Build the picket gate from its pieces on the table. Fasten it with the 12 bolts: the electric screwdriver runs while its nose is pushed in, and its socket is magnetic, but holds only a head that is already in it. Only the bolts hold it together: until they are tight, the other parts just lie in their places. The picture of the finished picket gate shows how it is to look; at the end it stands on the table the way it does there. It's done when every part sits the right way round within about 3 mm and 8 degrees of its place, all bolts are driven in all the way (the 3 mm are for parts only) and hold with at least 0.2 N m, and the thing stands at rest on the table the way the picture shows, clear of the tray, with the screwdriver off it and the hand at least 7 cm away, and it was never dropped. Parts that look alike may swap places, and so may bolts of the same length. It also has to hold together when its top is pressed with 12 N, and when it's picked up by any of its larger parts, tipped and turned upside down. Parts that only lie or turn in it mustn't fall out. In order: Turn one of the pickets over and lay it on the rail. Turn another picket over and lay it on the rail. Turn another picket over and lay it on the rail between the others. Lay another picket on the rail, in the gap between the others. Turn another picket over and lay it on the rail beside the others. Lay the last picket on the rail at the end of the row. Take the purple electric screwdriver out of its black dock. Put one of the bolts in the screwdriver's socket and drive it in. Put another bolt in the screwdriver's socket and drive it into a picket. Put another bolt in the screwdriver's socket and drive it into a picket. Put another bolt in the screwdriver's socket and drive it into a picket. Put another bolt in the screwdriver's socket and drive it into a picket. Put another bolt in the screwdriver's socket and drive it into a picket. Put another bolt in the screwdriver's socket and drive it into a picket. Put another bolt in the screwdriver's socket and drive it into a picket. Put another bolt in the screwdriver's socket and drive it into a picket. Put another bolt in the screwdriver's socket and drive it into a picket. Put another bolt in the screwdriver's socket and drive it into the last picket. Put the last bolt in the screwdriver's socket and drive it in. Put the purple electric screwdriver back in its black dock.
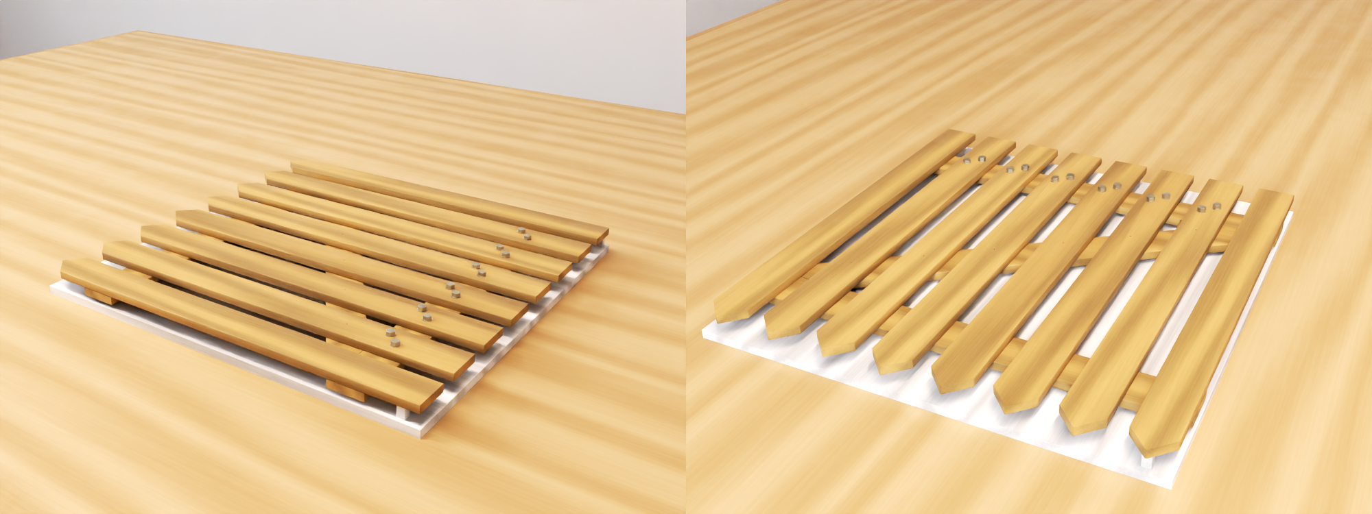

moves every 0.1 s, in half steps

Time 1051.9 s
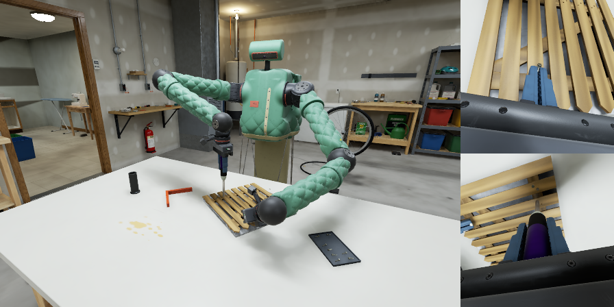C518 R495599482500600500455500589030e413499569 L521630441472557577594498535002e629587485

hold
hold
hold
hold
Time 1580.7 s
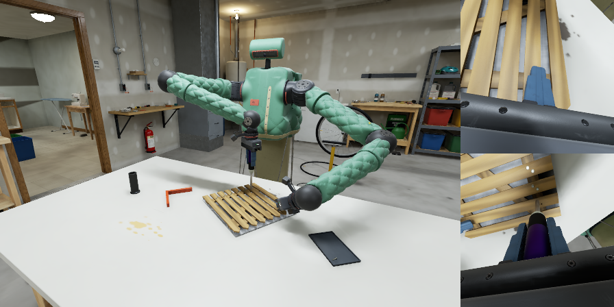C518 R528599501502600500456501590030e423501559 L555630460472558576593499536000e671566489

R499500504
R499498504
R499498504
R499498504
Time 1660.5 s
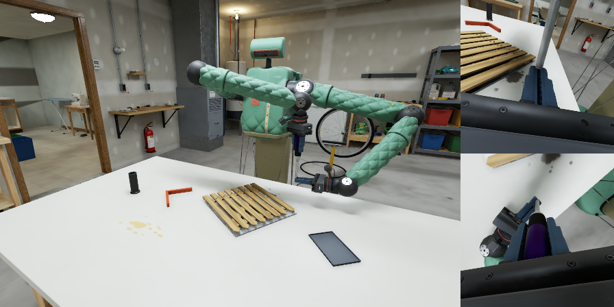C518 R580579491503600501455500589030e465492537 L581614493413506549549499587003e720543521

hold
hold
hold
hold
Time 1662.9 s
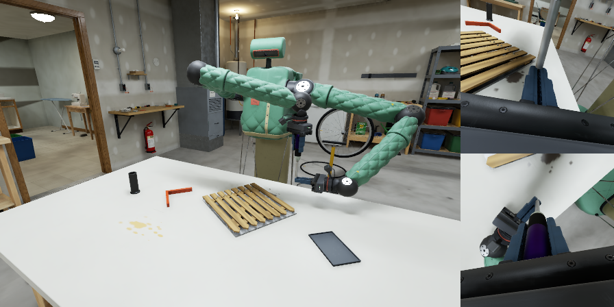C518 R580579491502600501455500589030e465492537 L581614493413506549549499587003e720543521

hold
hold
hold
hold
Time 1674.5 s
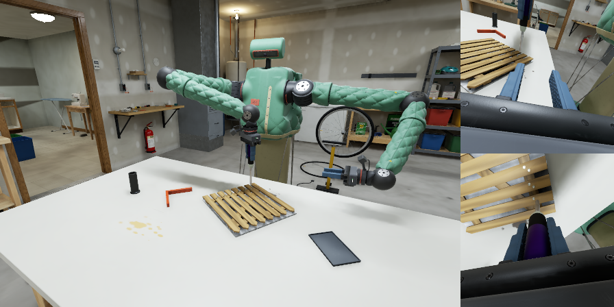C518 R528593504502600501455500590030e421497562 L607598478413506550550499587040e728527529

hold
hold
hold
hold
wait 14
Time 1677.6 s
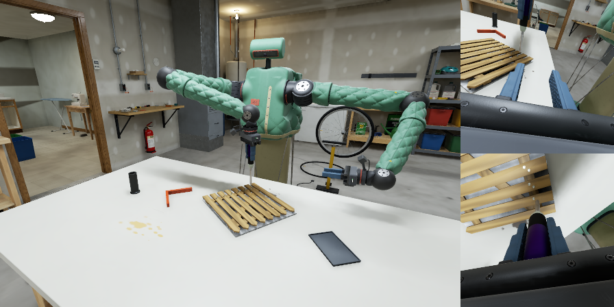C518 R528593504502600501455500590030e421497562 L607598478413506550550499587040e728527529

hold
hold
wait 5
R502496502
R509492495 L496490501500500498500
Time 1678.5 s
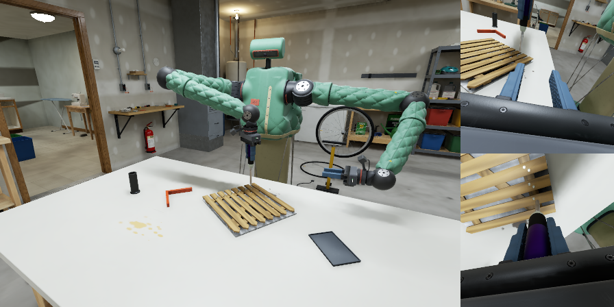C518 R528593504502600501455500590030e421497562 L607598478413506550550499587040e728527529

R519486487 L492486499503500492500
R533478475 L483484493507498483500
R545476463498500502500 L472488487511496471500
R559476451 L461494479515492458500
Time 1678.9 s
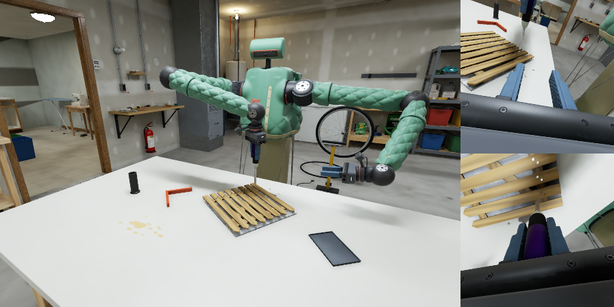C518 R533590499502600501455500590030e427497557 L605596477414512549549491587040e728527529

R565480444e572504448 L452500473518490446500
R560492449 L448508473518486442500
R552502458 L446510470518482442500
R533512475 L448514471518478444500
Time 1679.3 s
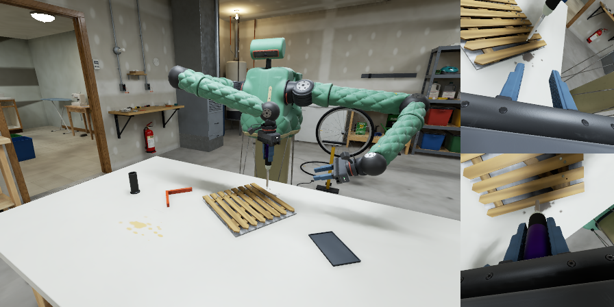C518 R546589488501600501455500590030e441498548 L594598470420538546532463587040e724530524

R519514487 L450516471516474444500
R509510497 L451518469514470442500e454522447
R502506502 L453520467512468443496
L451524465510464445500
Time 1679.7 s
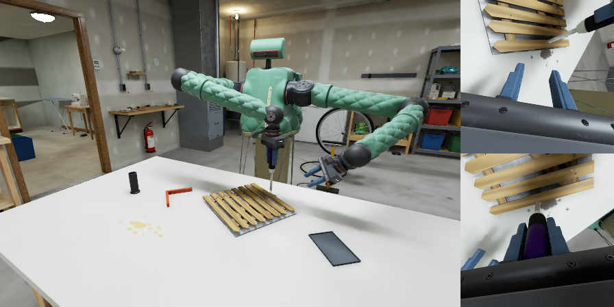C518 R550592485502600500455501590030e443500546 L584602463433564538497446584040e717534515

L453528469507462446500
L455528470505458446496
L456528470503456448500
L458530470500454451496
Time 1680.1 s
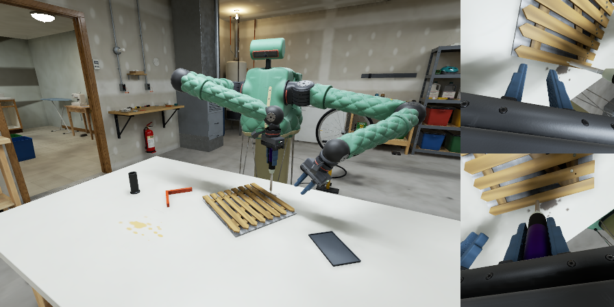C518 R550592485502600500455501589030e444500545 L572610454456587524448454572032e705538503

L460530471498454453500
L459532468494452454496
L460532471489454456500
L466534476488456461496
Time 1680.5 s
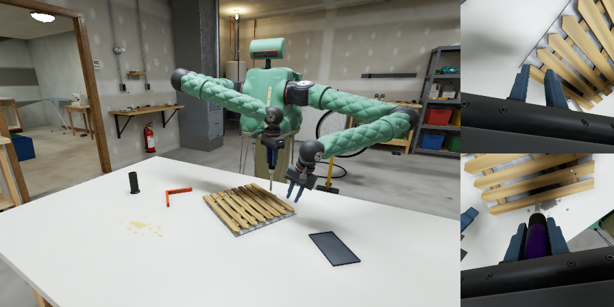C518 R550592485502600500455501589030e444500545 L564617447481598509416479549024e689541492

L471534479489460468500
L478532486490470476496
L487526492493480484500
L494518499495490491496
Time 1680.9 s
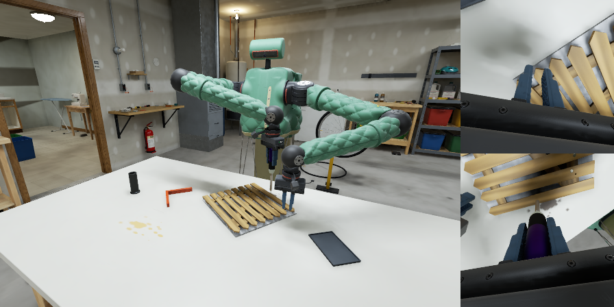C518 R550592485502600500455501589030e444500545 L559625443498600500404498529016e677544486

L497512504
L500504502498500500497
hold
L500496502500500500497
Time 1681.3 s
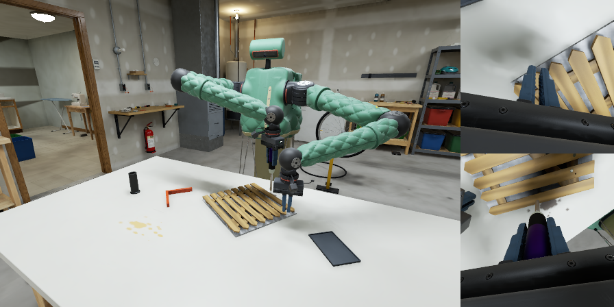C518 R550592485502600500455501589030e444500545 L559627443499600499404500528007e676545485

hold
hold
hold
hold
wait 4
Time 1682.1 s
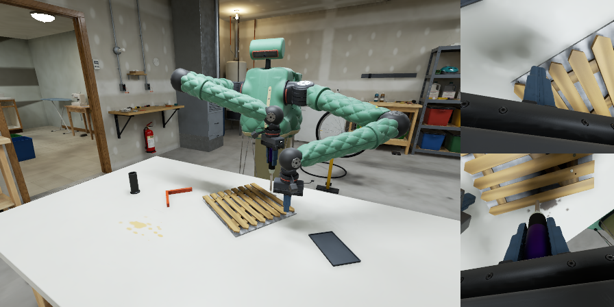C518 R550592485502600500455501589030e444500545 L559627443499600499404500528000e676545485

hold
hold
hold
hold
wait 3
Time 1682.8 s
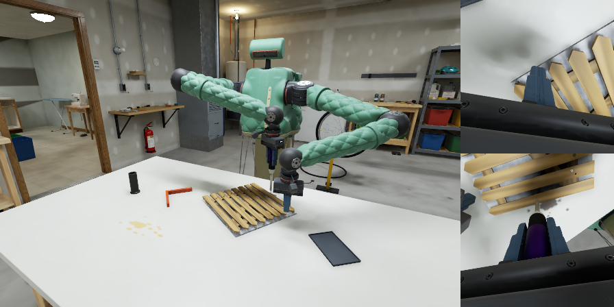C518 R550592485502600500455501589030e444500545 L559627443499600499404500528000e676545485

hold
hold
hold
hold
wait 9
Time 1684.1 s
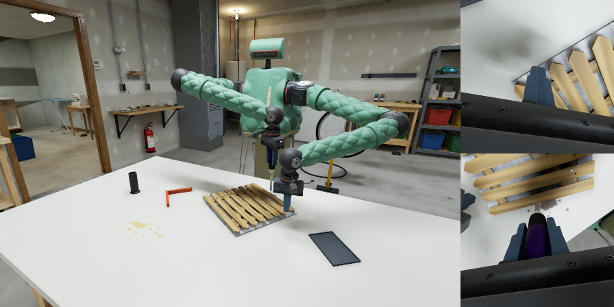C518 R550592485502600500455501589030e444500545 L559627443499600499404500528000e676545485

hold
hold
hold
hold
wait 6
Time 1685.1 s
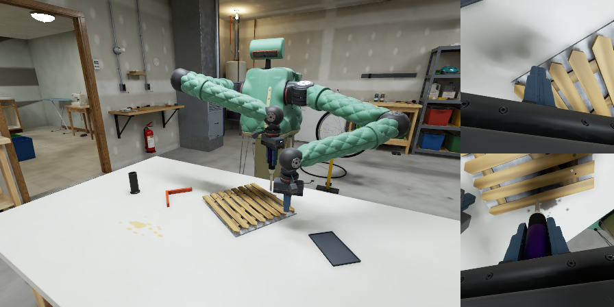C518 R550592485502600500455501589030e444500545 L559627443499600499404500528000e676545485

hold
hold
L499498504
R500498502 L500500502
R500500502 L500504502
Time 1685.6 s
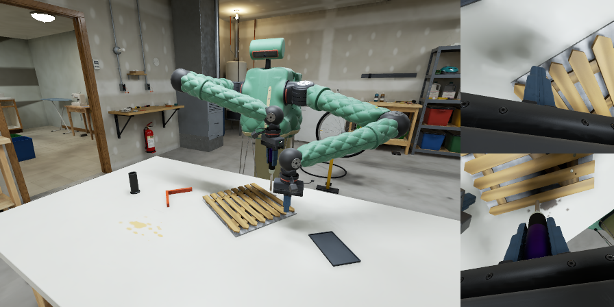C518 R550593485502600500455501589030e444500545 L559627442499600499404500528000e676545485

R500502502 L500510502e485504495
R499504504 L499514504
R499506504 L497514504
R499506504 L497512504
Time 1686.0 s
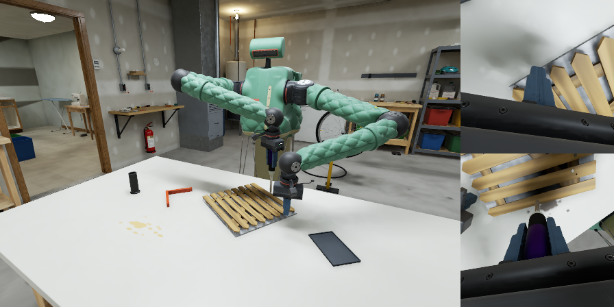C518 R550594485502600500455501589030e444501545 L559630443500600500404500528000e675545485

R500502502 L498506502
R500502502
hold
R501502504 L500496502
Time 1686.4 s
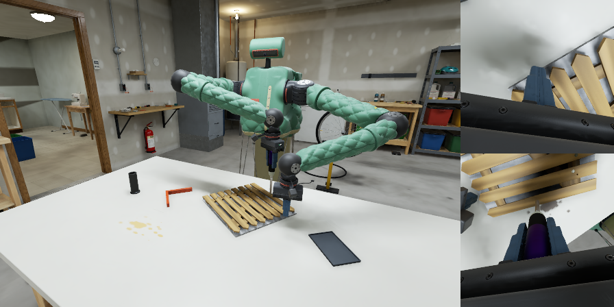C518 R550595485502600500455501589030e444501545 L559632443499600499404500528000e675546485

hold
hold
hold
hold
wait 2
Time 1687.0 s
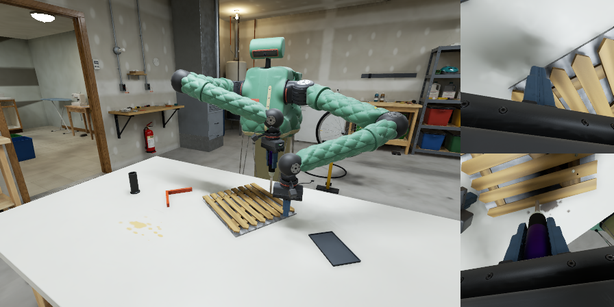C518 R550596485501600500455501590030e444501545 L559632443499600499404500528000e675546485

hold
hold
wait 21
L500498502
L500502502
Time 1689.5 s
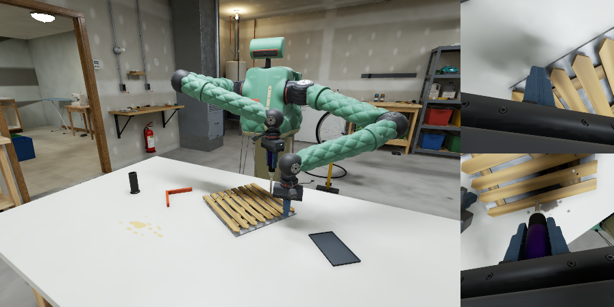C518 R550596485501600500455501590030e444501545 L559632442499600499404500528000e675546485

L500504502
L500506502
L499504504
hold
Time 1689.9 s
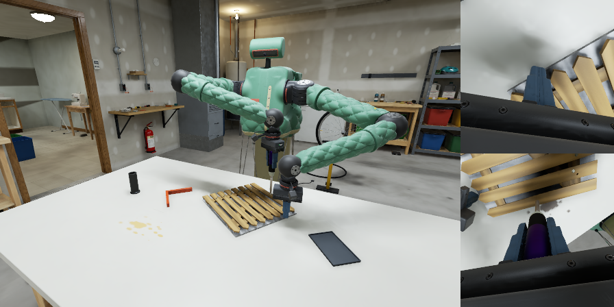C518 R550596485501600500455501590030e444501545 L559634443499600500404500528000e675547485

L501498504
L503498505
L505498507
L505496507
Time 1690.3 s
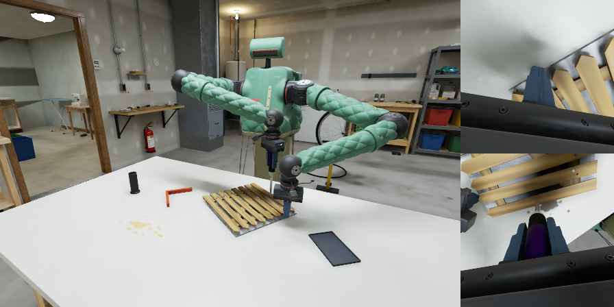C518 R550596485502600500455501590030e444501545 L559634443499600499404500528000e675547485

L503496507
L503496507
L505496507
L505496509
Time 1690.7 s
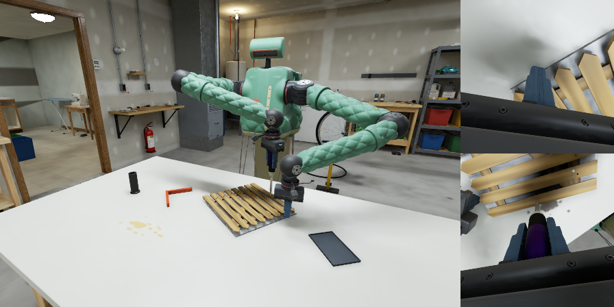C518 R550596485502600500455501590030e444501545 L560634444499600499404500528000e676547486

hold
L503496507
hold
hold
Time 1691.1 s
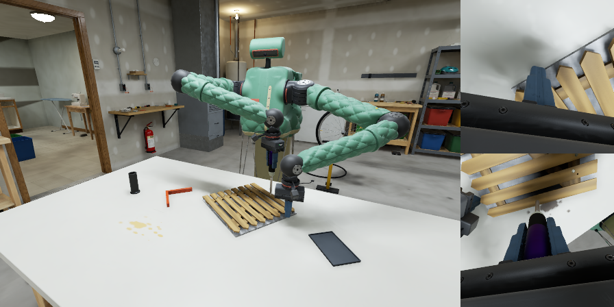C518 R550596485502600500455501589030e444501545 L561634444499600499404500528000e677547486

hold
hold
hold
hold
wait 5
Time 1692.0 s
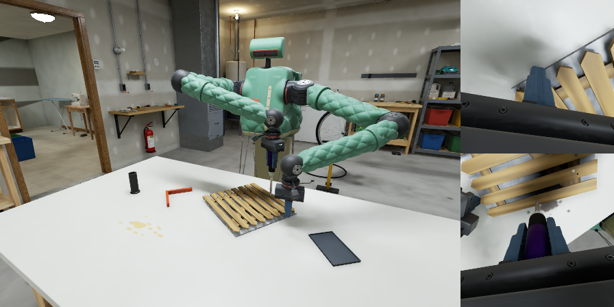C518 R550596485502600500455501590030e444501545 L561634444500600499404500528000e677547486

hold
hold
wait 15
L498496502
L498496500
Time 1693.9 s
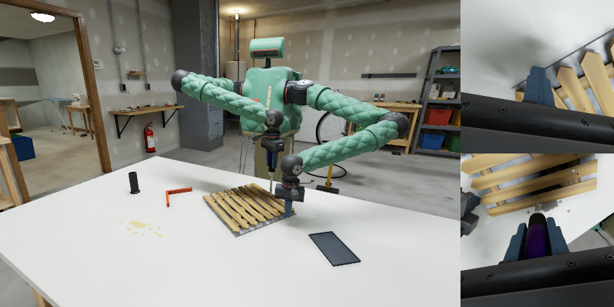C518 R550596485502600500455501590030e444501545 L561634444500600499404500528000e677547486

L497490495
L499482494
L499466496
R500500502 L500456500
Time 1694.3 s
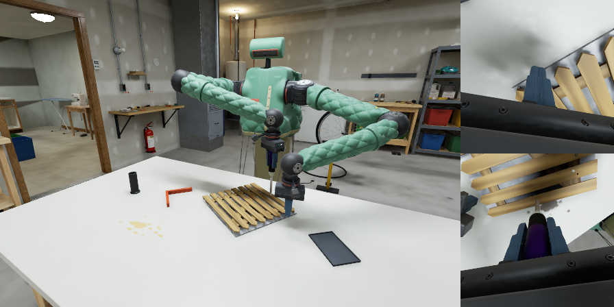C518 R550596485502600500455501589030e444501545 L561630443499600499404500528000e677546486

R500496502 L500452502
R499488504 L500460502
R499476504 L500472502
R500462502 L497486504
